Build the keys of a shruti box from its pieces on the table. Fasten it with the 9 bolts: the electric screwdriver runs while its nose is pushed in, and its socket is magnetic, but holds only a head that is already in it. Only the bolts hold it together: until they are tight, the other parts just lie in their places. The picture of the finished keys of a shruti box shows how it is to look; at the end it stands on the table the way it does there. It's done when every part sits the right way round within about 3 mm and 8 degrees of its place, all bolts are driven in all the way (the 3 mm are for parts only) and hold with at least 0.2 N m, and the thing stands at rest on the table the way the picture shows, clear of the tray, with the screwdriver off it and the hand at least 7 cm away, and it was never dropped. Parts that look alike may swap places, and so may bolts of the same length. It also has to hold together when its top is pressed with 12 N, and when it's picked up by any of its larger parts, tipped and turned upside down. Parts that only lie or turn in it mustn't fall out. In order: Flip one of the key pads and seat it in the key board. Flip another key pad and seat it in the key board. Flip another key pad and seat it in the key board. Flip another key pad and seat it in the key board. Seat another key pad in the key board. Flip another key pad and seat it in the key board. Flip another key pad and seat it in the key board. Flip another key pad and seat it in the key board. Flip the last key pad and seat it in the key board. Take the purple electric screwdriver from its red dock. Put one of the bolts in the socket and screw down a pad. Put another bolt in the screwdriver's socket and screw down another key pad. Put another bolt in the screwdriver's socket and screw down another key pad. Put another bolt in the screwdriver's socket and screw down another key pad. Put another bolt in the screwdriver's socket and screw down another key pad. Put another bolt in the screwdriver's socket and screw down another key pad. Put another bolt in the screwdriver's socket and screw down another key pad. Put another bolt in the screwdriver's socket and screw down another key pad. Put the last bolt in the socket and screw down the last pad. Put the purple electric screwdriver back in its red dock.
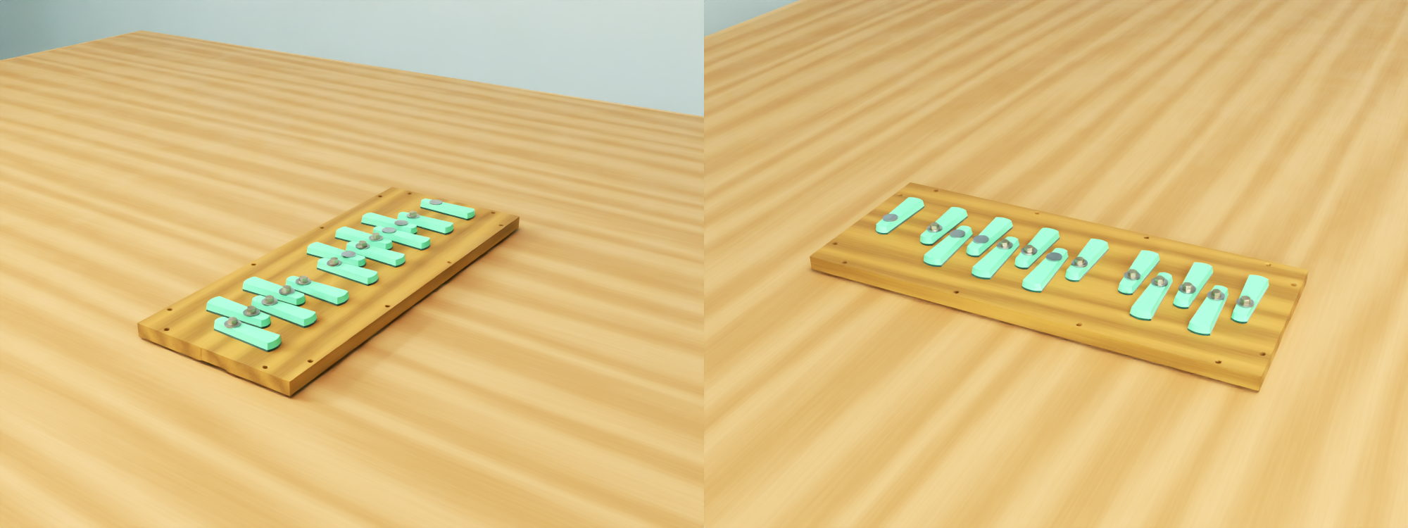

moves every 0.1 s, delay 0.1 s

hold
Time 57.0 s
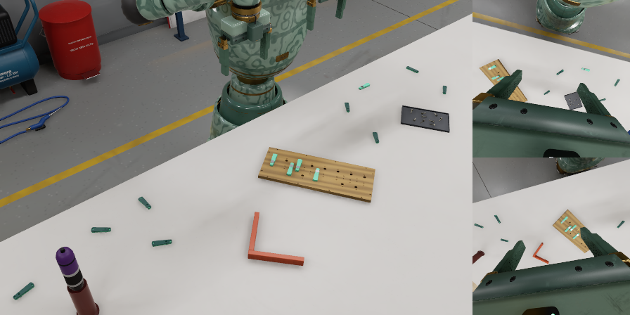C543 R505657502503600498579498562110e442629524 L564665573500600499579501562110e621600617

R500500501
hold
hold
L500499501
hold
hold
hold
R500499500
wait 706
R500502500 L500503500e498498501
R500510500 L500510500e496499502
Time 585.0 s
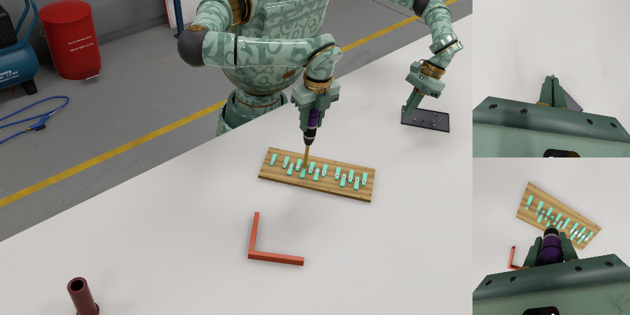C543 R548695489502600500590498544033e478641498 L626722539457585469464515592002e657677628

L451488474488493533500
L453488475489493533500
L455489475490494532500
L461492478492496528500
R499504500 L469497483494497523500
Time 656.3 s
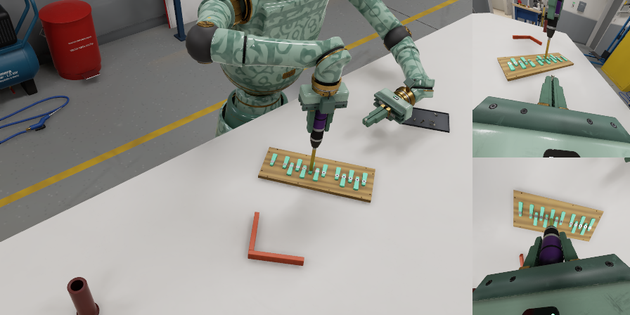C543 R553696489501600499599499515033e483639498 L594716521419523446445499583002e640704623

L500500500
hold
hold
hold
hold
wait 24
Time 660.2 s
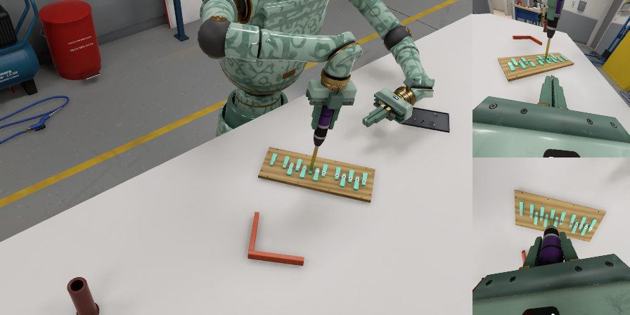C543 R557696492489599489598513514033e493634499 L594716521419523446445500583002e640704624

R514504512491500511500
R513505511492500510500
R511505509493500509500
R508503507495500506500
R505502504497499503500
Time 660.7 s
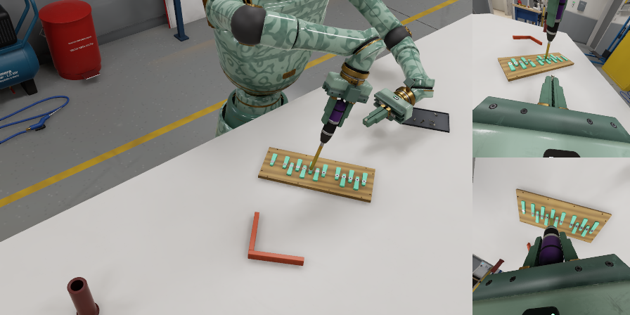C543 R563697497472593476594531510033e511629503 L594716521419523446445500583002e640704624

R503500503499500501500
R502498502500500500500
R502496502
R501495501
R501494501
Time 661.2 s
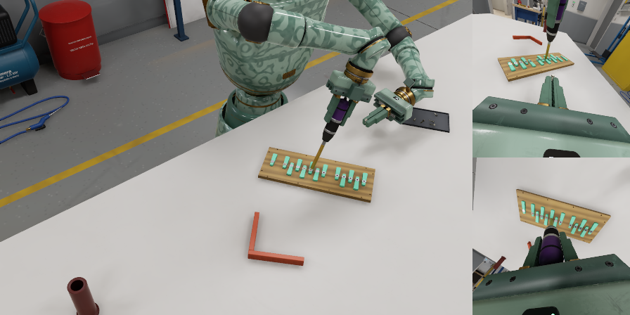C543 R564697498471592475594532510033e513628504 L594716521419523446445500583002e640704624

R501494501
R501494502
R501495502
R501495501
R501495501
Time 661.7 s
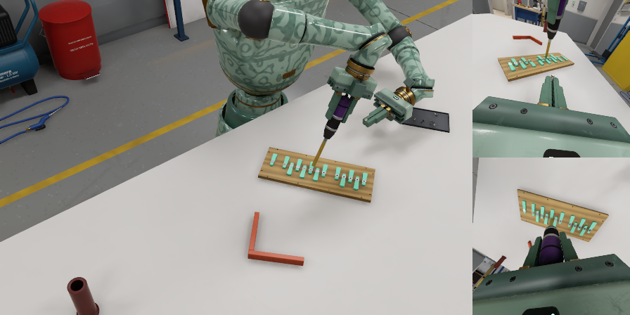C543 R565695498471592475594532510033e513627505 L594716521419523446445500583002e640704624

R503493503
R508490506501501498500
R514485511502503495500
R522479517504505492500e506494505
R528474523505506490500 Le499501500
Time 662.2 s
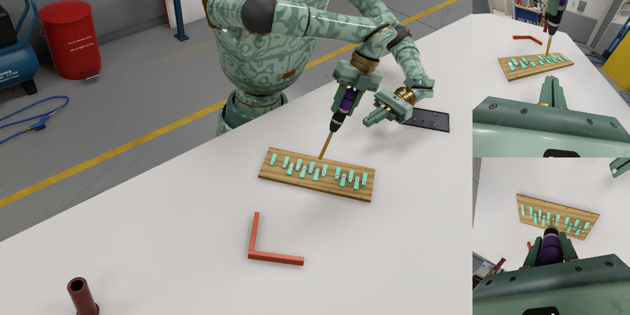C543 R571689503476595479596526508033e515624507 L594716521419523446445500583002e640704624

R533471526506507488500
R534468528507508487500
R533472528507508488500
R532476525507508489500
R526482521506506491500
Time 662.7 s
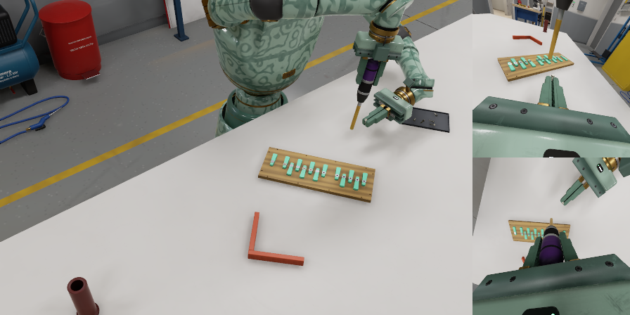C543 R587676515493599492600507497033e520619511 L594717521419523446445500583002e639704624

R517489516504504493500
R509496508502502496500
R504501503
hold
hold
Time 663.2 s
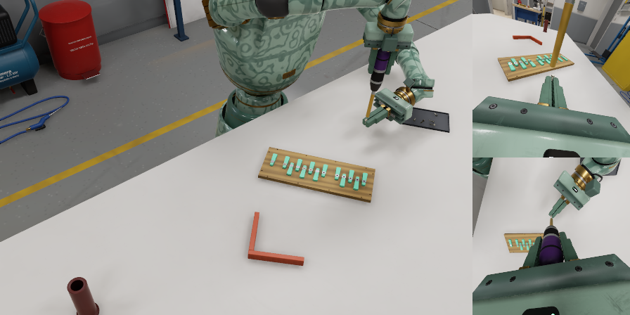C543 R594673521501600498600499492033e523618513 L594717521419523446445500583002e640704624

hold
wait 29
R499499501
R499501502
R500503504
R501505504
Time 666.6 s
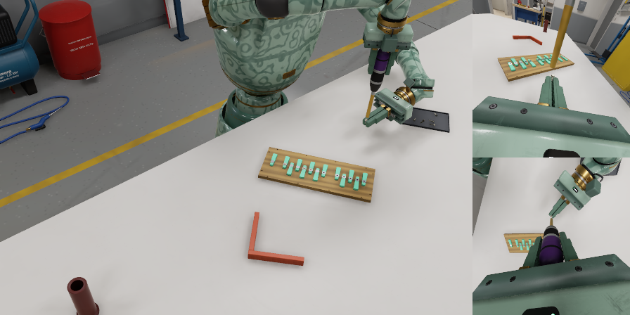C543 R594674521501600498600499492033e523619513 L594717521419523446445500583002e640704624

R501505504
R500504503
R499503502
hold
R499500501
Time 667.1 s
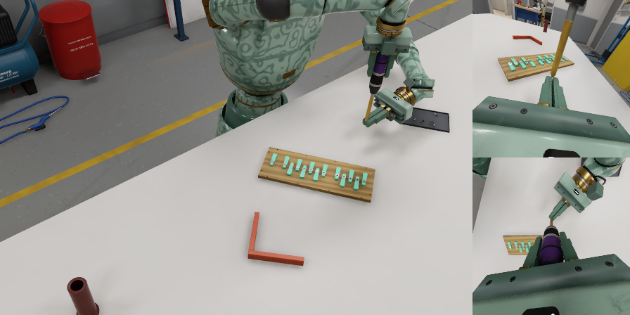C543 R594676523501600497600499492033e524620513 L594717521419523446445500583002e640704624

hold
R500499501500496500500
R499499500500489500500
R499499500500484500500
R499499500500482499500
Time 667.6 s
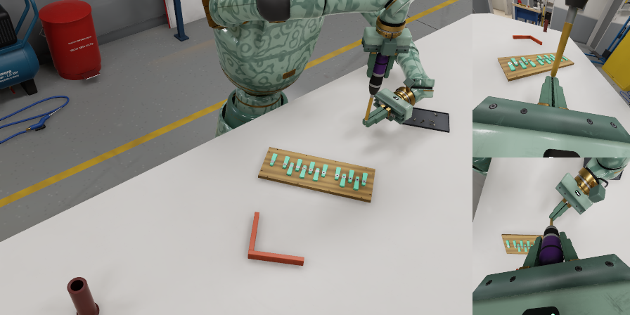C543 R594677522501600498600499502033e524621512 L594717521419523446445500583002e640704624

R499499501500481500500
R499499501500481500500e501510495 L499498501
R499499501500482500500
R499499501500482500500
R499499501500488500500
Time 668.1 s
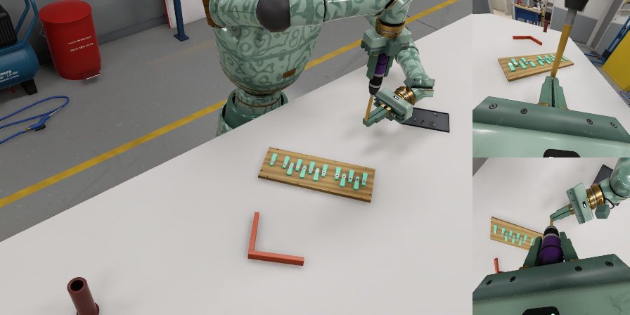C543 R594677522502600499593499536033e524626510 L594716521419523446445500583002e639703624

R500498500500500500500
R500499500500506500500
R499499501500505500500
hold
hold
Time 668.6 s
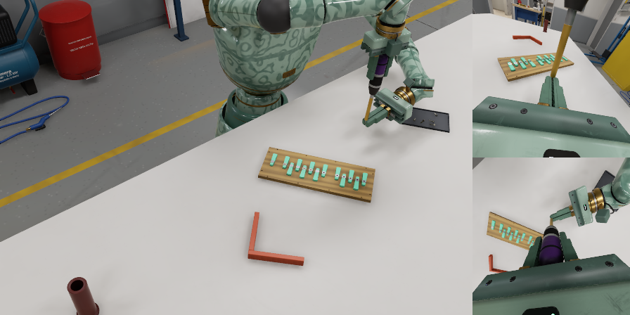C543 R594677522502600499593499537033e524626510 L594716521419523446445500583002e639704624

hold
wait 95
L500500500500500500515
L500500500500500500508
hold
hold
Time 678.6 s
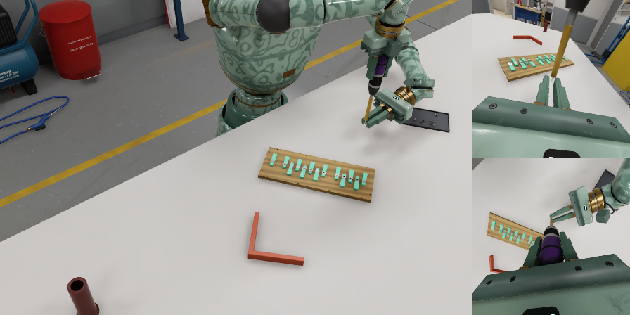C543 R594677522502600499593499537033e524626510 L594717521419523446445500583010e639703623

L500499501
R500496501 L502498502
R499493500 L505498504
R497489498500501499500 L509498507498501497500
R494488494500502499500 L513498509496502493500
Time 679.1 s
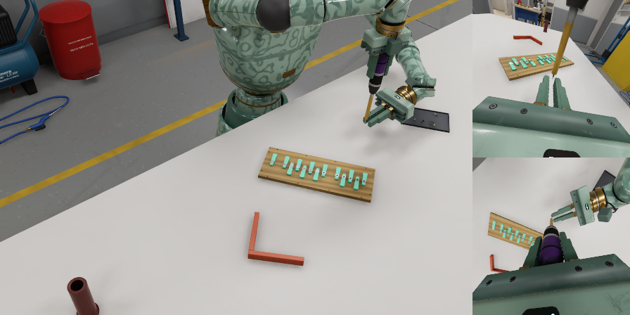C543 R594676522502600499593499536033e524625510 L596716522419523446445500583010e640703624

R487492487500505500500 L515498510492504488500
R480497480500507500500 L517499509488506482503
R473504473500510500500 L518501508485509477503
R470510468500511500500 L518502507484510474503
R468513466500512501500 L516503507484512474495
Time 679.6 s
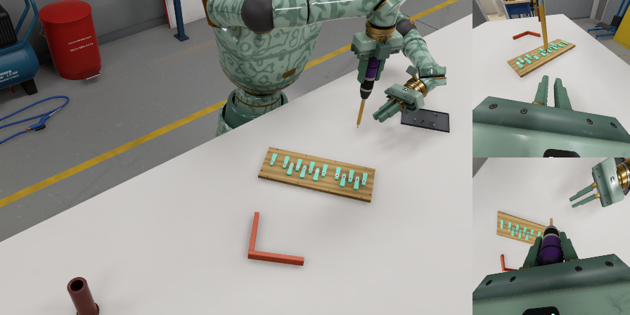C543 R584675512503600499597498524033e515624507 L605716527423537449459532585014e644700627

R467512466500512501500 L516503508484514474500
R467510466500512500500 L517503508485515474500
R468511467500512500500 L517503509486516474500
R471513470500511500500 L517503509486518475500
R476515474500509501500 L517503509487519475500
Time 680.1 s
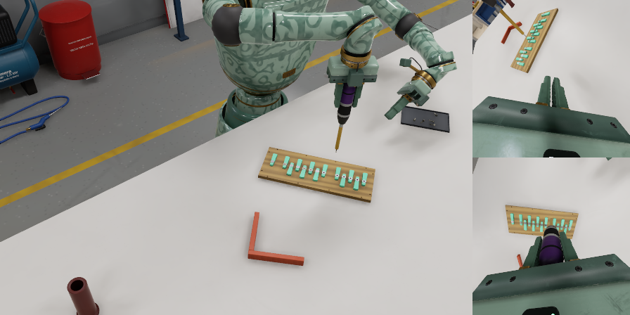C543 R566683492502600499600498501033e495630500 L614719532434560456511566574006e648694628

R482515482500507501500 L517502508488520476500
R489513489500504500500 L517502509489521477500
R495510496 L517503509490522477500
R498506499 L517502508491523477500
R500502501499500500500 L518502507492524478500
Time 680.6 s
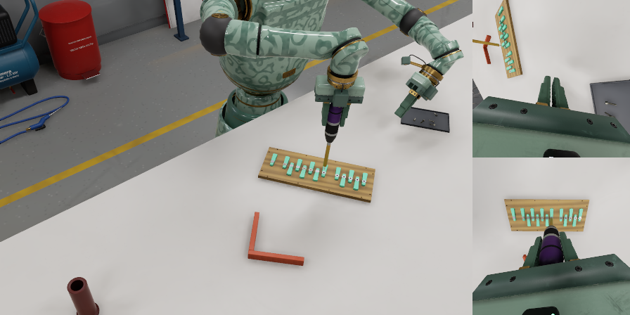C543 R561690486502600499600498494033e491634499 L623721536447577464559564548006e650690627

R500499501 L518502508493525479500
L518501509494526480500
L518501509495527480500
L519501509496527481500
L518501509497528482500e502497495
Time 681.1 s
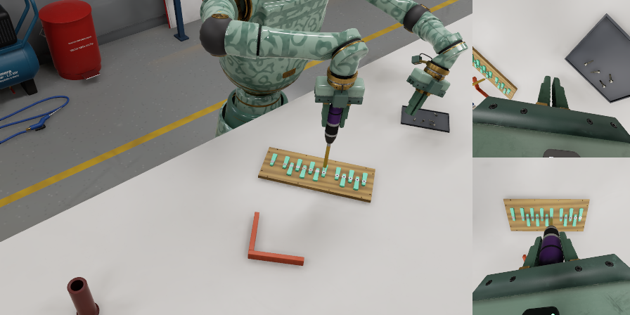C543 R561690486501600498600498494033e491634499 L633722540464590475592538504006e652685624

L518501510499528483500
L518501509500529483500
L518500509501529484500
L517502509502528485500
L515505508503524488500
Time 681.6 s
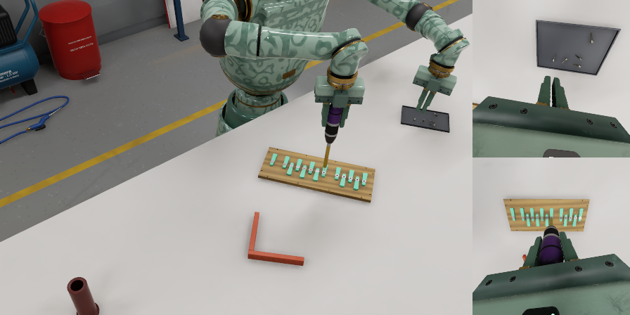C543 R561690486502600498600498494033e491635499 L643723545483598489588510454006e653683622

L512509506503518491500
L508513504502511494500
L503514502501506497500
L500511501
L500507501
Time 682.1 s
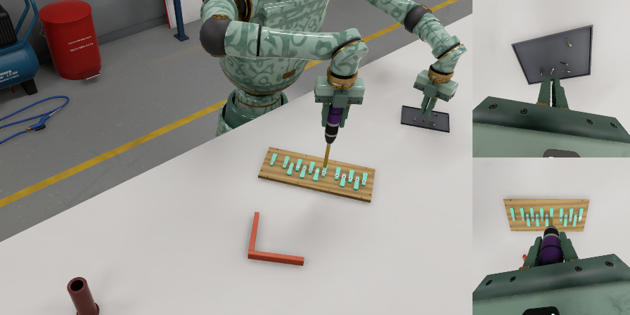C543 R561690486501600498600498494033e491635499 L648729548493600495575502434006e652684621

hold
hold
hold
hold
hold
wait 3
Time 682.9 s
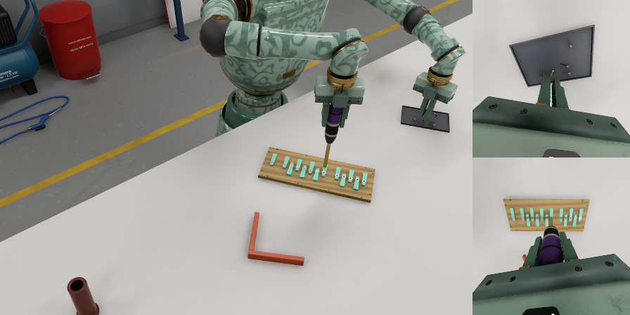C543 R561690486501600498600498494033e491635499 L648730548493600495575502434006e651685621

hold
hold
hold
hold
hold
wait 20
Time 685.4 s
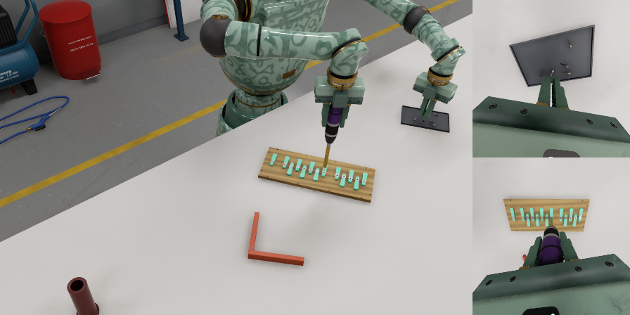C543 R561690486501600498600498494033e491635499 L648730548493600495575502434006e651685621

hold
hold
hold
hold
hold
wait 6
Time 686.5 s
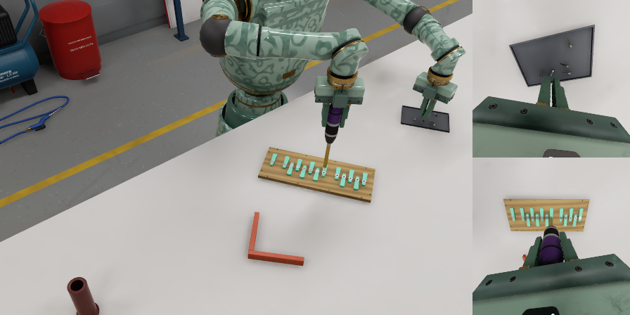C543 R561690486501600498600498494033e491635499 L648730548493600495575502434006e651685621

hold
hold
hold
hold
hold
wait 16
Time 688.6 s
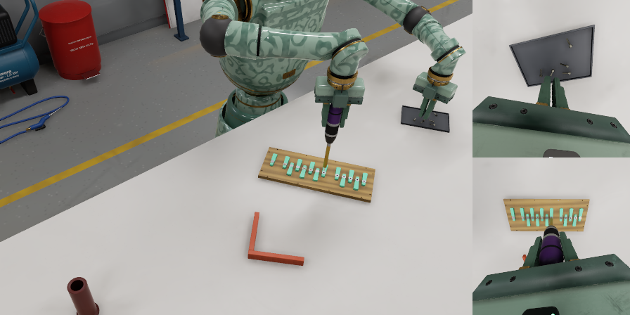C543 R561690486501600498600498494033e491635499 L648730548493600495575502434006e651685621

hold
hold
hold
hold
hold
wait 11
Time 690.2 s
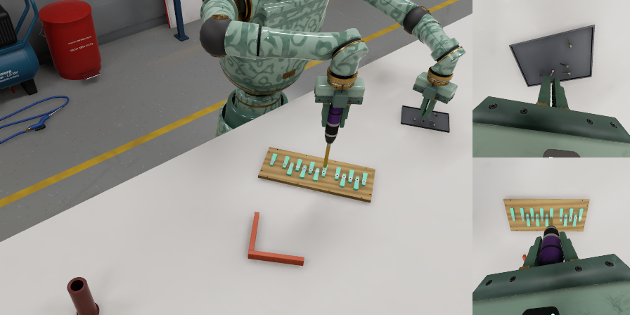C543 R561690486501600498600498494033e491635499 L648730548493600495575502434006e651685621

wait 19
L499501500
R500499500 L499503500
R500501500 L499505501499499499500
R500502501 L499509501
R500502501 L499510501500498500500
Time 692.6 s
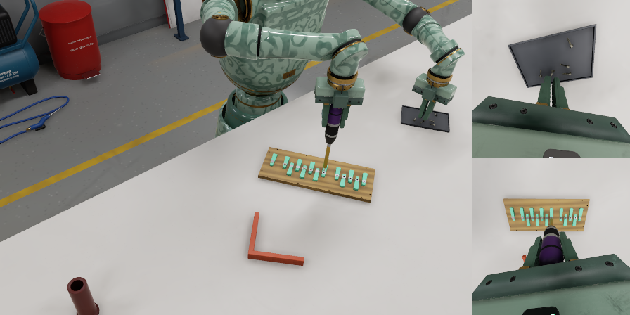C543 R561691486501600498600498494033e491635499 L648732548494600495576501435006e651687622

R499502501 L499509501
L500507500
R499500501 L500504500
L499502500
R500500501 L500501501
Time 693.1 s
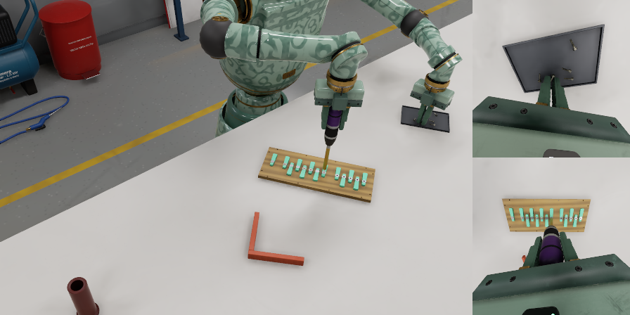C543 R561692486501600498600498494033e491636498 L648736548493600495577502436006e650689622

R500500501 L500501501
R500500501
hold
hold
L500501501500500500495
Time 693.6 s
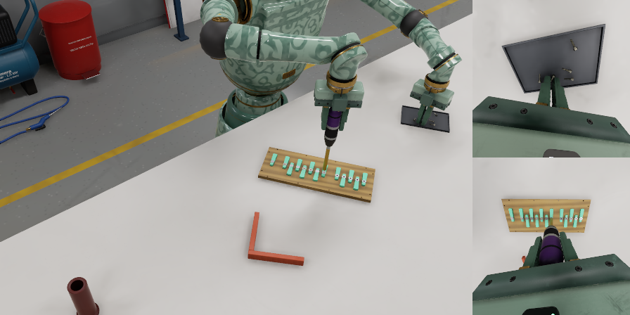C543 R561693486502600498600498494033e491636498 L648737547494600495577501436005e650689622

hold
hold
hold
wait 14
R500499501
R499501501
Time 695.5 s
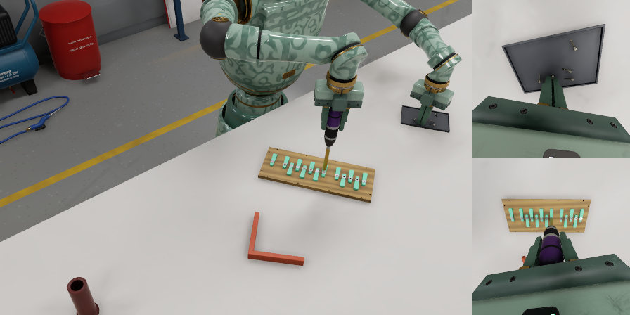C543 R561693486502600498600498494033e491636498 L648737547494600495577501436002e650689622

R499503500
R500503500
R500501501
hold
hold
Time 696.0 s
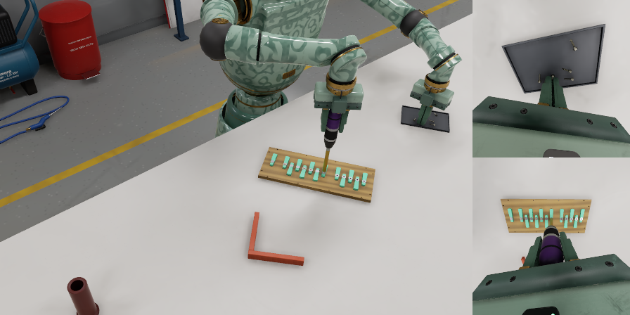C543 R561694486502600498600498494033e491637498 L648737547494600494577501436002e650689622

hold
hold
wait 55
R500501500
R500502500
R500503501
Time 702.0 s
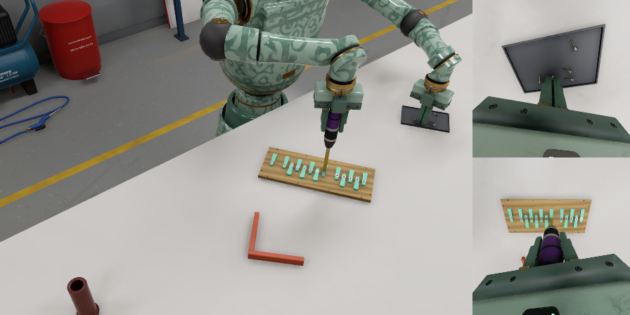C543 R561694486502600498600498494033e491637498 L648737548494600494577501436002e650689622

R499503501
hold
R500503500
hold
hold
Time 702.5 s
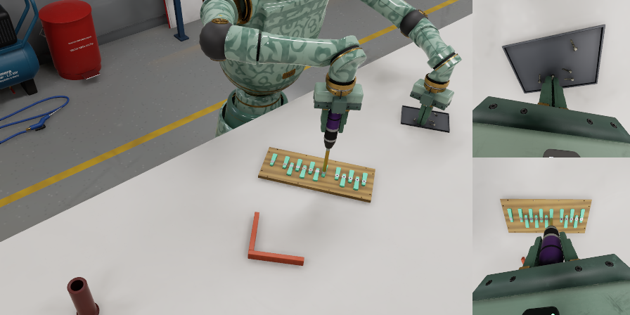C543 R561695486501600498600498494033e491637498 L648737548494600494577501436002e650689622

hold
hold
R499503501 L500499500
R499504501 L500496500
L499491500
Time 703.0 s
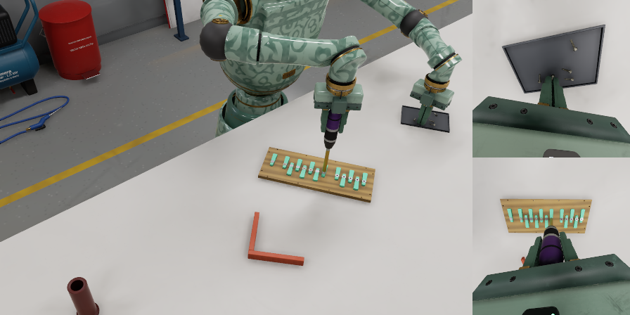C543 R561695487502600498600498494033e491637498 L648736548494600495577502436002e650689622

L499485500e502496499
L498482499500497502500
R500504500 L495482498499492504500
L491485496498485507500
L486489493498479510500
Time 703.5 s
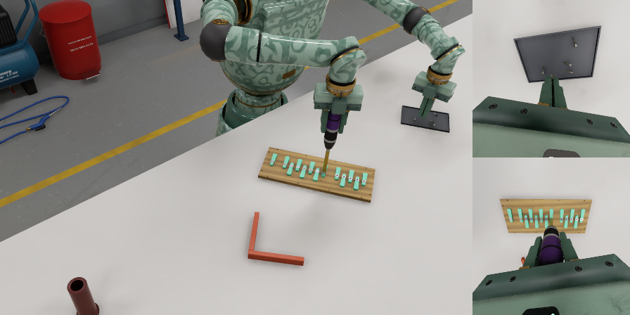C543 R561695486501600498600498494033e491637498 L645728547489599492583505445002e652685622

L482494492498475513500
L480496492498473515500
R499504501 L480496492499472516500
L480495491500471517500
L480496491502472517500
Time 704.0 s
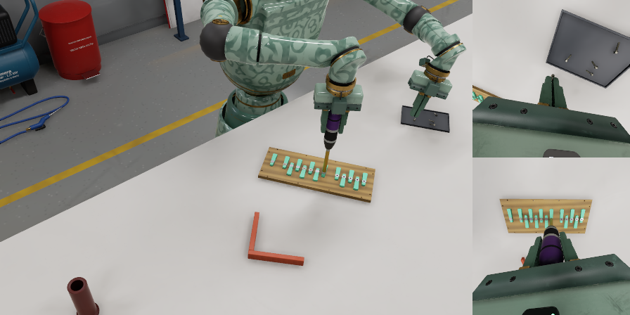C543 R561695487502600497600498494033e491637498 L636725542472594481596526486002e652686623

L479496490503473518500
R500504500 L479496490504474519500
L479496490504474520500e495510503
L480495490505474520500
L480495491507476521500
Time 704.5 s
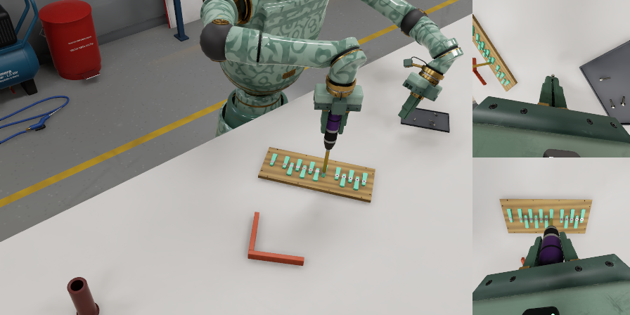C543 R561695486501600498600498494033e491637498 L625723537454583469577555533002e651689624

R499504500 L480495491508477522500
L481496491509477522500
R499504501 L480495491510478523500
L480495491511480523500
L480494490512481524500
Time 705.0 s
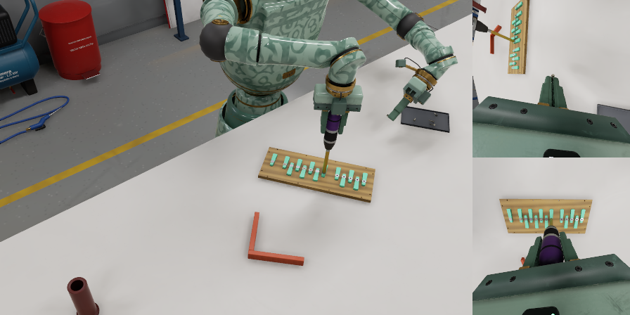C543 R561696487502600497600498494033e491637498 L613720531437565458523568570002e648694625

R500504500 L480495491513482524500
L480495492513483525500
L481494492514484525500
L481494492515486525500
L481493492515487526500
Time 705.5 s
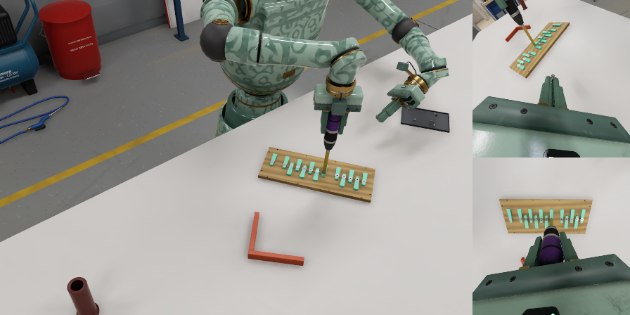C543 R561696486501600498600498494033e491637498 L603717526426546451472546585002e645698625

L482494492515488526500
R499504500 L483495492515490525500
L484498493514492522500
L488501495511494517500
L492503497507496512500
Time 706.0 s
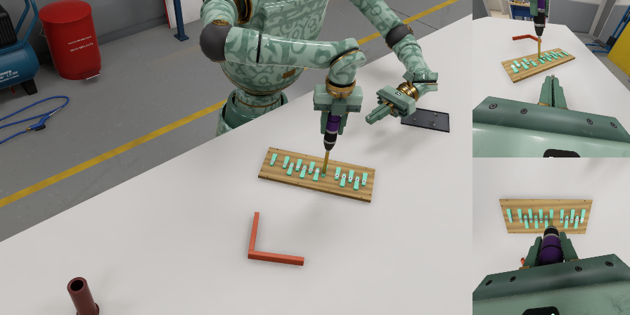C543 R561696486502600498600498494033e491638498 L595715522419526447446506584002e640703624

R500504501 L496505498504498506500
L498504499
hold
L500500501500500500500
R499504500
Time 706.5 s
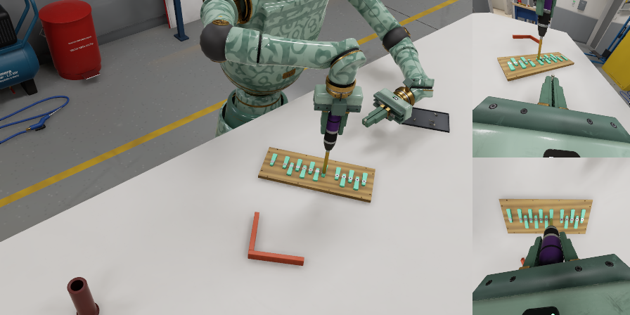C543 R561696487501600498600498494033e491638498 L594717521419523446445500583002e639705623

hold
hold
hold
hold
hold
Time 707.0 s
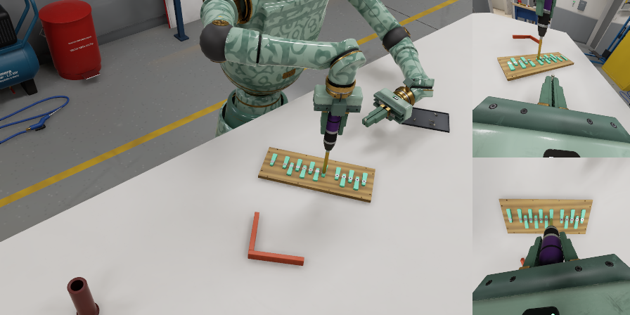C543 R561696486502600498600498494033e491638498 L594717521419523446445500583002e639705624

hold
hold
hold
hold
hold
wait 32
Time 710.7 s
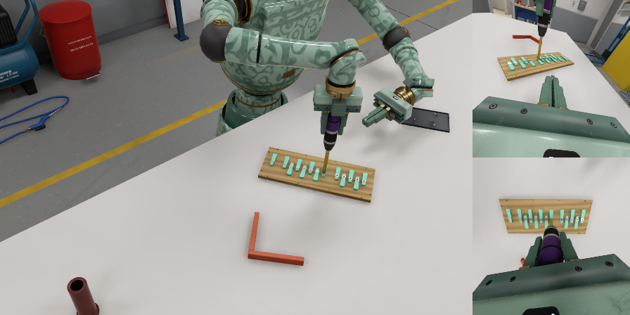C543 R561696486502600498600498494033e491638498 L594717521419523446445500583002e639705624

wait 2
R500504501
R501504502499500502500
R503504505497500503500
R506503508495500505500
R509503510493500507500
R511503512491500509500
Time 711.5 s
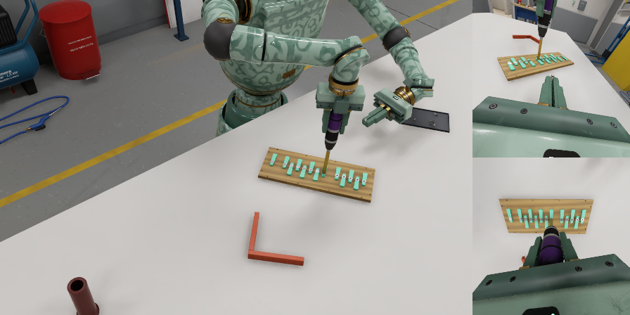C543 R563696488497600493600502494033e494636498 L594717521419523446445500583002e639705624

R511503513490500510500
R511505513490500510500
R511506512491500509500
R509505510492500508500
R506504508494500506500
